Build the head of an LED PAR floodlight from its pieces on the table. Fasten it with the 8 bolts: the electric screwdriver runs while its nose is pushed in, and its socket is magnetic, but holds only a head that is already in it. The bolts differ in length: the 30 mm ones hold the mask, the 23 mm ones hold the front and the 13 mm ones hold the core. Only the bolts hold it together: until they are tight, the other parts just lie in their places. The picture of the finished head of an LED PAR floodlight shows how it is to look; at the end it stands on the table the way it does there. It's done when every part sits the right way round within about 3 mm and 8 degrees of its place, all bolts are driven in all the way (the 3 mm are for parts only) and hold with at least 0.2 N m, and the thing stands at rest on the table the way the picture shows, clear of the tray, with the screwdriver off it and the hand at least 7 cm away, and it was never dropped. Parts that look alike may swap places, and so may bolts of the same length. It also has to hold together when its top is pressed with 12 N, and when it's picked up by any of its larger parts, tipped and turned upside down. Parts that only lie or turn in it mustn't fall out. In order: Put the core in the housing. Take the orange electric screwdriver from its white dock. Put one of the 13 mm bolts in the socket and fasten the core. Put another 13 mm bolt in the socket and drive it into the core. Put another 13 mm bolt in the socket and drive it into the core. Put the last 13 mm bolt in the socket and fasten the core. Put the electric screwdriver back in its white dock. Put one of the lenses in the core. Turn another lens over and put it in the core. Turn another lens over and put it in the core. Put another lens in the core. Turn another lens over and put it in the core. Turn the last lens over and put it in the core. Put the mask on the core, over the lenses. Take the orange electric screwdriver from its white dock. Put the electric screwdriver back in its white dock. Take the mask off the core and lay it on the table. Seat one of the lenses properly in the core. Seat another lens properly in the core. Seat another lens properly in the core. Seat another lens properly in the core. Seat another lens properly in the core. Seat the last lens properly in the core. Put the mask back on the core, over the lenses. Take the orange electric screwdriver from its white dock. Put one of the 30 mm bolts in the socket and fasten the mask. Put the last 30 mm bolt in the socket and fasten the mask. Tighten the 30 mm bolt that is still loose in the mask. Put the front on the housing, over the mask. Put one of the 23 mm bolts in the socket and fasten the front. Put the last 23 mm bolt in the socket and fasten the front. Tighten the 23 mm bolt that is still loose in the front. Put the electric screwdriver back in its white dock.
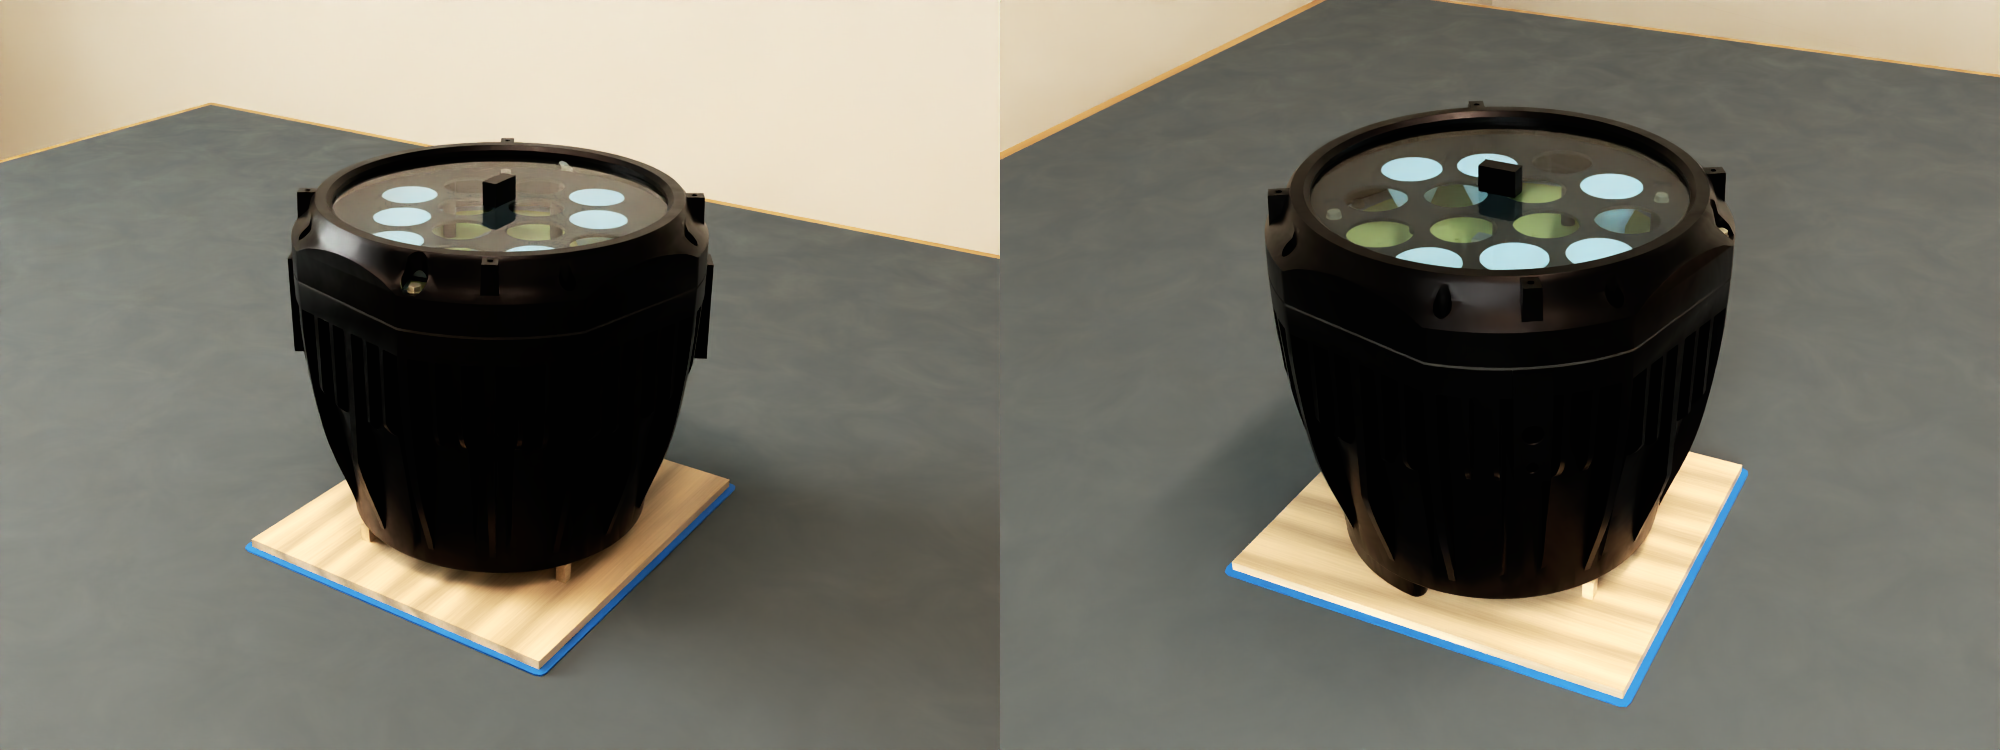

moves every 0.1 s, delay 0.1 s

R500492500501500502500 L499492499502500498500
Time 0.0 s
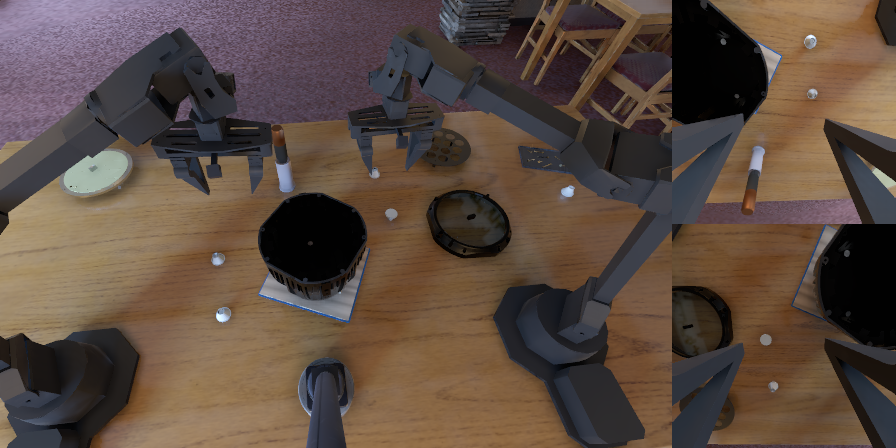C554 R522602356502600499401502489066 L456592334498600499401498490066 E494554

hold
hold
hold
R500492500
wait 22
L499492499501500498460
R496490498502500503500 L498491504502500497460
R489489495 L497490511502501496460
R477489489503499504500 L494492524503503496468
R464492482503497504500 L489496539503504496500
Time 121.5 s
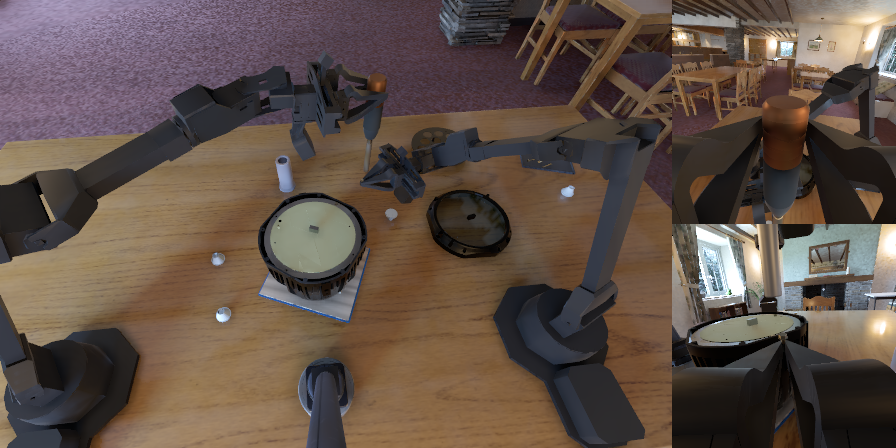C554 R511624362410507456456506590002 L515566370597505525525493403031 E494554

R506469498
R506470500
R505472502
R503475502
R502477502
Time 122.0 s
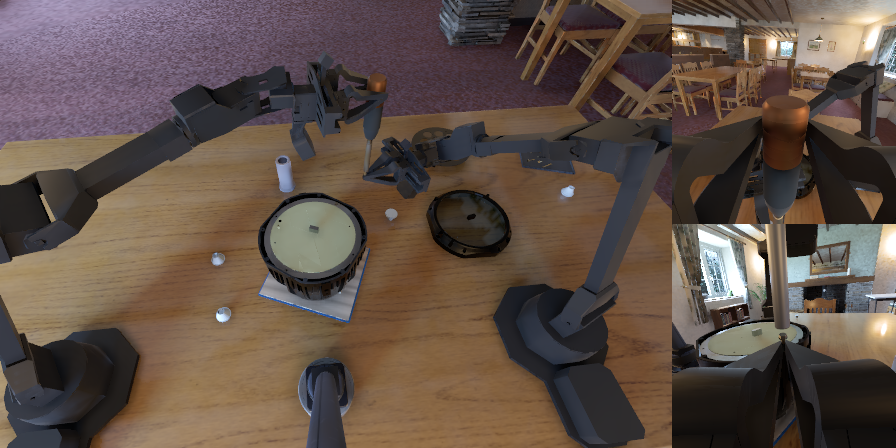C554 R512618362411507456456506590002 L515566370597505525525493403031 E494554

R501478502
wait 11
R500479503
R497478502
R495477500 L498483495
R493476500 L498485496
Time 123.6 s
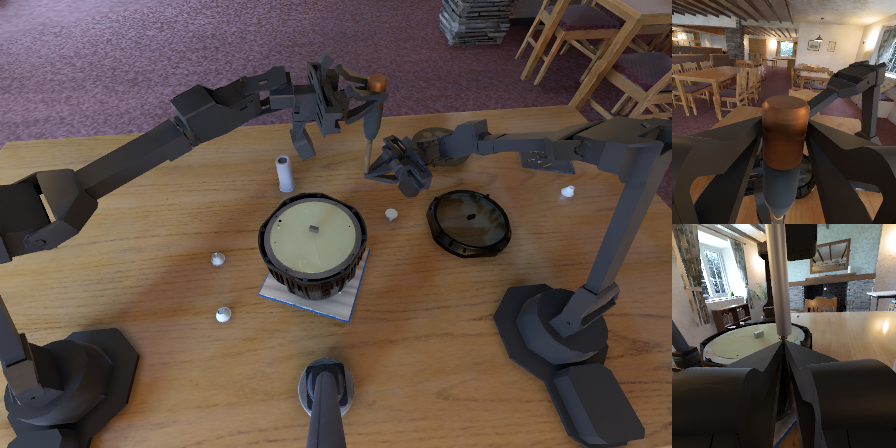C554 R512618362411507455456508589002 L515566370597505525525493403031 E494554

R493476499 L499488496501501498500
R493476498 L499491496
R496478499 L499493497501501499500
R499484502
R503488503 L499494498
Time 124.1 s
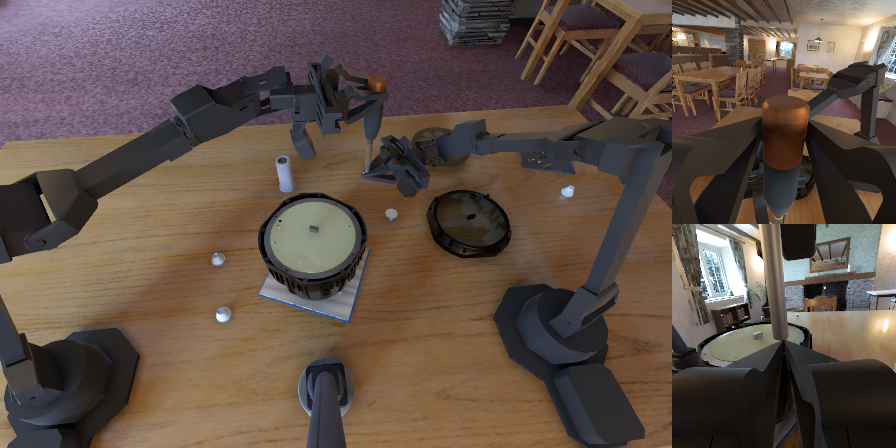C554 R511617361411508456456508590002 L515566369597505524524493403031 E494554

R505485503
R506481503
R507481504
R507481505
R507481505
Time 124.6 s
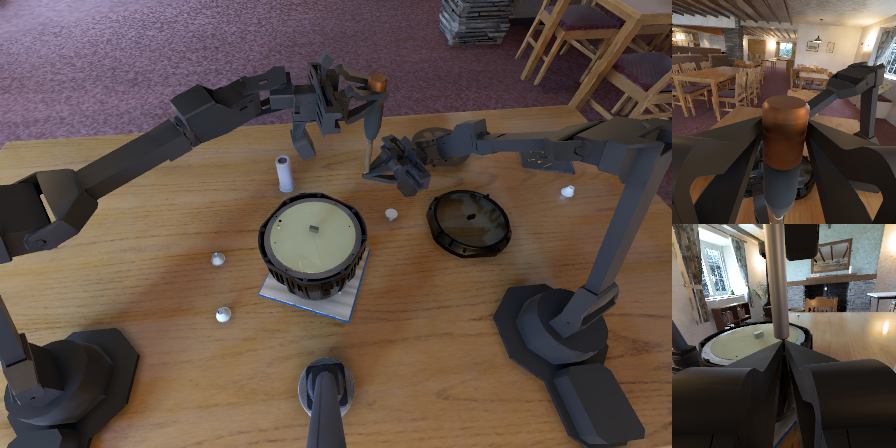C554 R512617361411508455455506589002 L515566369597504524524493403031 E494554

R507481505
hold
R503481503
R500479503
R498477503
R496479502
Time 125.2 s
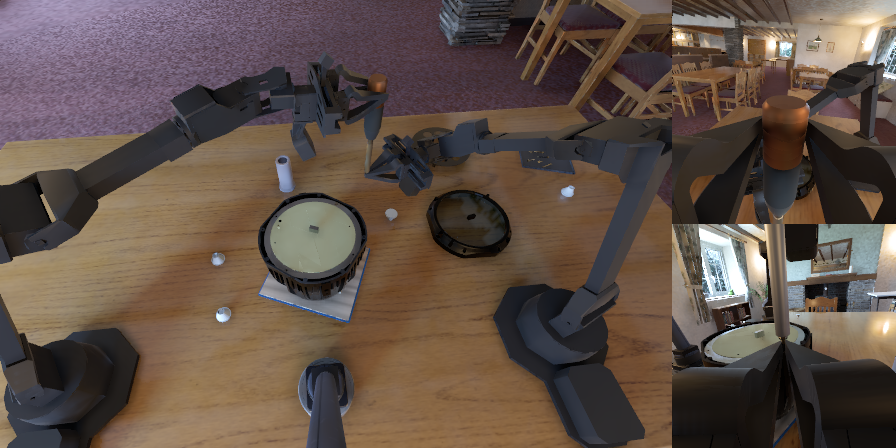C554 R512617362411508455455506589002 L515566369597504524524493403031 E494554

R495481502
hold
R495481501
hold
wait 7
R497479501503500505509
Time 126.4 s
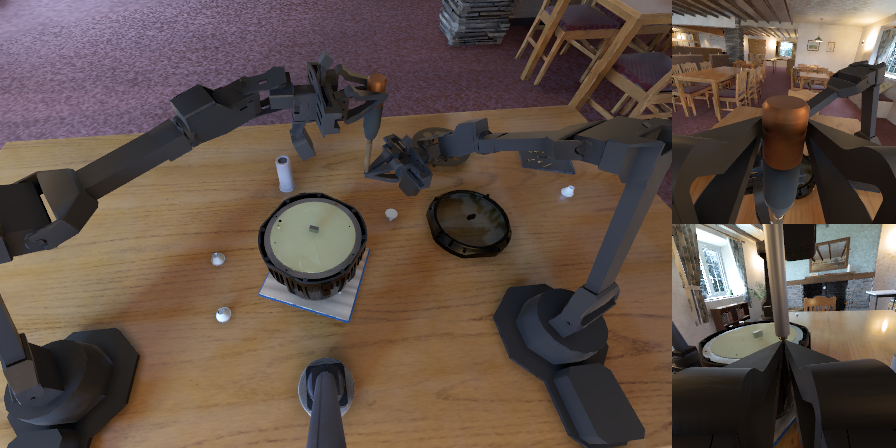C554 R512617362411508456456507590002 L515566370597505524525493403031 E494554

R499476501
R500474501
R501473502
R501472503
R501471503
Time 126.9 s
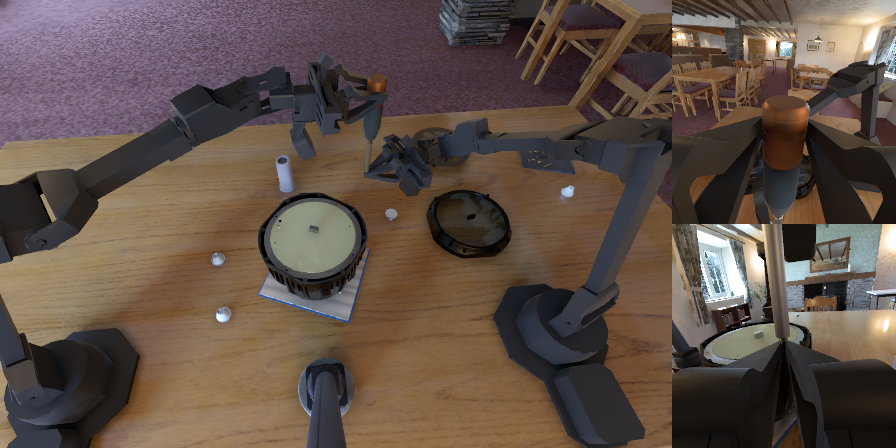C554 R512617362411508455456509589003 L515566370597505524524493403031 E494554

R501471504505501505509
hold
R501473504
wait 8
R501472504 L499494497
R501469504505501506500 L500499499500500500500
R500466504505501507500 L501505500500500502500
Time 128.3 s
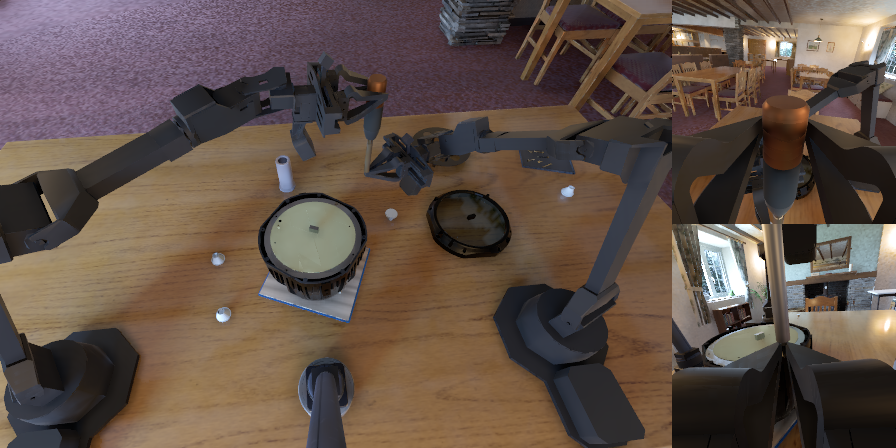C554 R512616362411508455456508589003 L515566370597504524524493403031 E494554

R500462504505501508500 L502511501499500503500
R501459504506501509500 L503517502499501504500
R501456504 L503522503499501504500
R501454504506501510500 L503524504499501505500
hold
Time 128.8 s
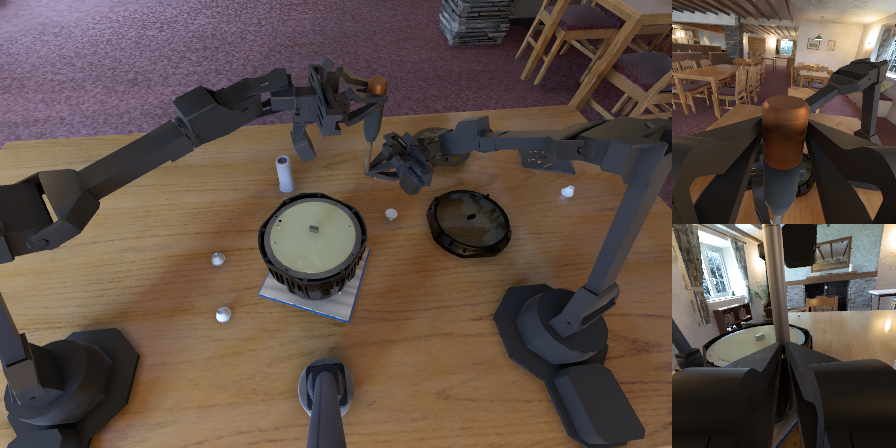C554 R512616362411508455455508589003 L515567370597506524524492403031 E494554

R500453504506502511500 L502524504
hold
hold
hold
R499491500502500502500 L496482496502500497500
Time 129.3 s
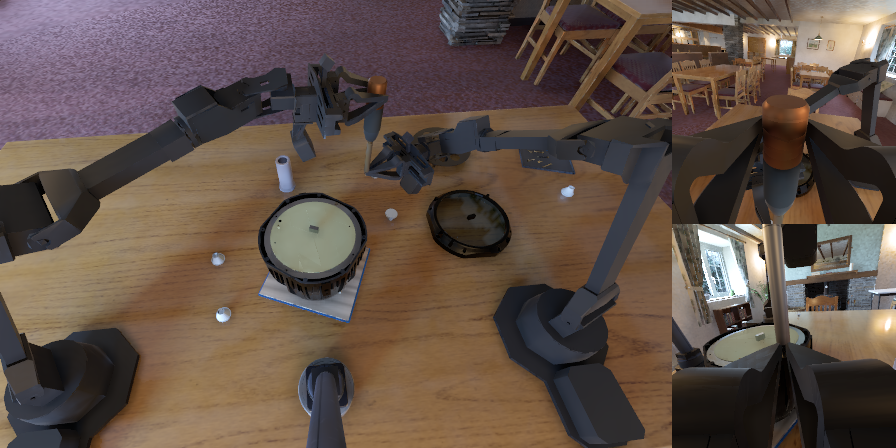C554 R512616362411508455456509589003 L515567370597506524524493403031 E494554

hold
L497483496
hold
hold
hold
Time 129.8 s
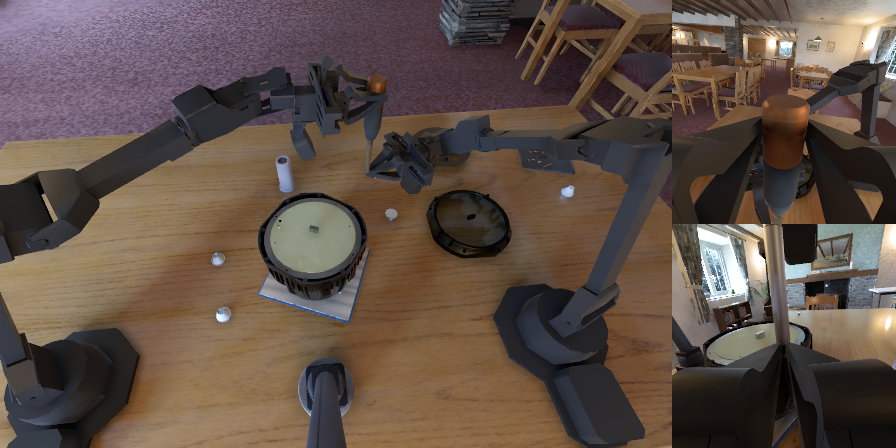C554 R513616362411509455455508589003 L515566370597505524524492403031 E494554

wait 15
R499489500501500503515
R499489500501500503506
hold
L496482498
L497478498502500497500
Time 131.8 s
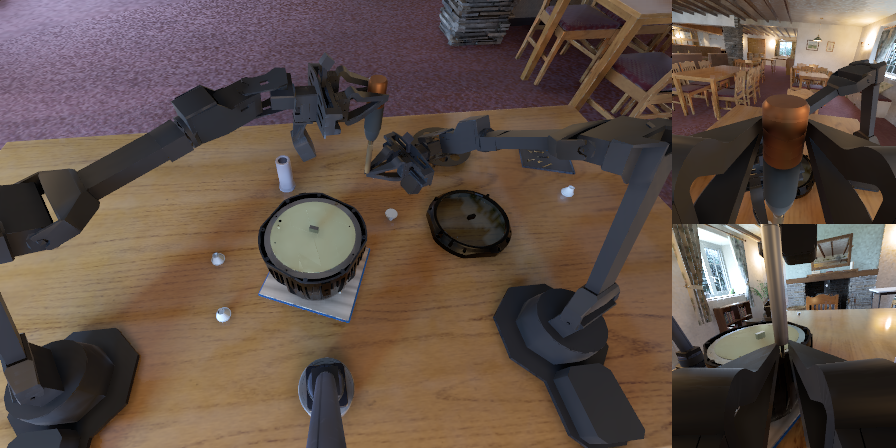C554 R513616362411509455455509589007 L515566370597505524524492403031 E494554

R499492501 L497477498
R500496501
R501499501 L497477498
R503501501 L496476498
R506501503
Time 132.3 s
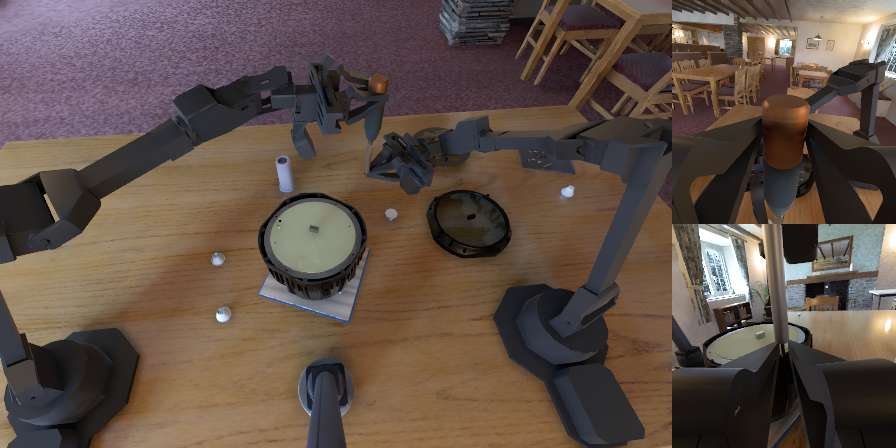C554 R513617362411509455455508589007 L515566370597506523524492403031 E494554

R510500506 L496476498
R515494510
R519486513503501502500
R521483514
R521482514
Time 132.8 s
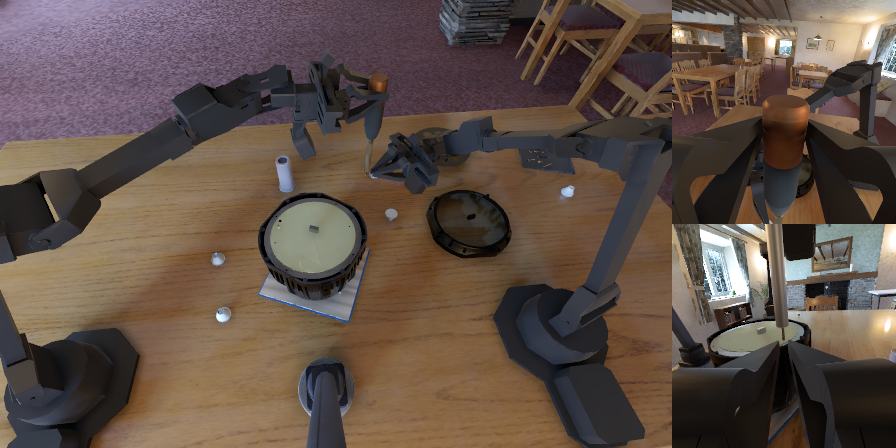C554 R518618365411508455455508589007 L515566369597506523524493403031 E494554

R519481512 L492475494503501496500
R516481509 L486472487504502497500
R511482506 L479471478504505497500
L472469470504507498500
L465466458504511497500
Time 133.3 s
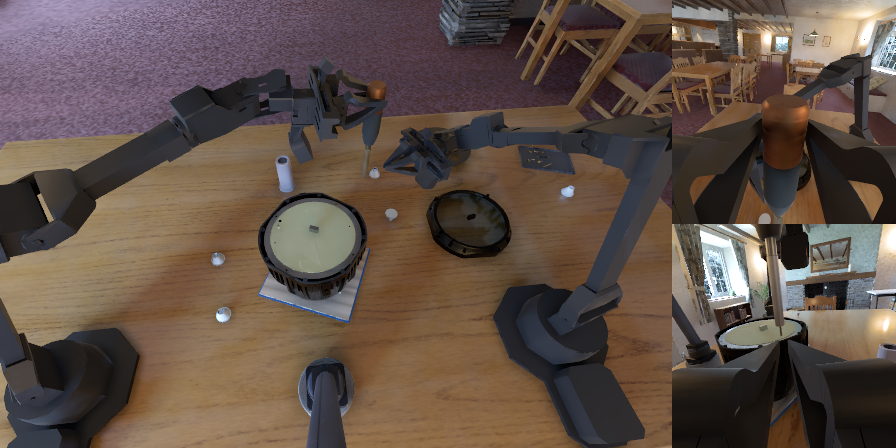C554 R523617367411508455456508589007 L514568367598508520520493402031 E494554

R501484502 L459469447504514498500
L455473438504517497500
L453474434503518496500
L452476434503518495500
L452479436503517494500
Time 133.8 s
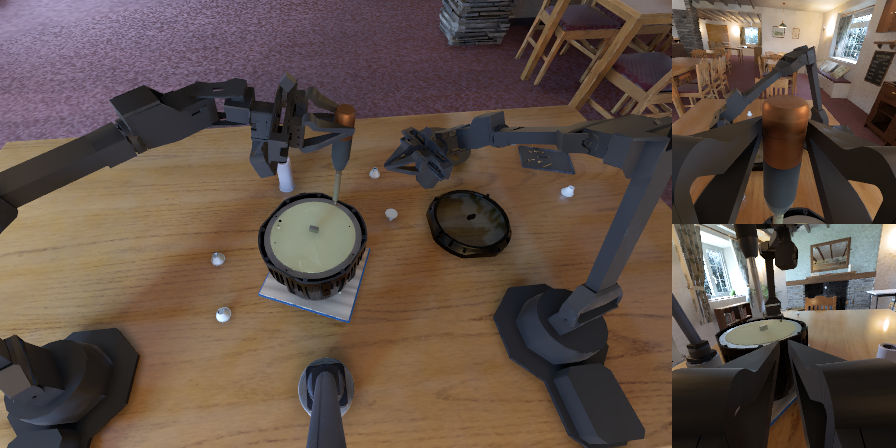C554 R523617368411508455455508589007 L501566347600510499500495400031 E494554

L453481440503516493500
L455481444503515492500
L458484449502513491500
L461488454502511491500
L468494464502508492500
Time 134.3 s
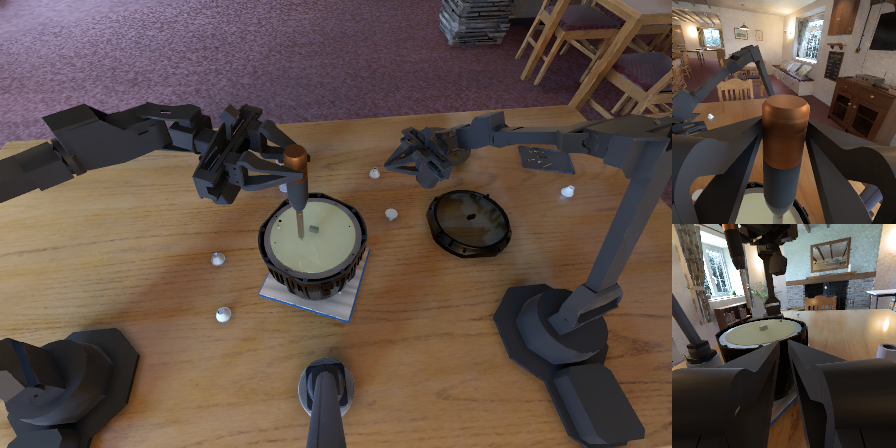C554 R523617368411508455455508589007 L486566326597506478478497403031 E494554

L475497474502506493500
L482498484502503494500
L487496491
L492496497
L496497501500499497500
